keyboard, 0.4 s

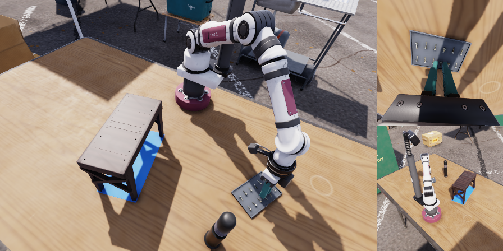R 286 586 234, 8 99 -11, 78 0 62, 12. Camera 619, 5 76 65, 100 -7 0

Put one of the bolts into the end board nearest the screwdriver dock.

> d2 f8 w1
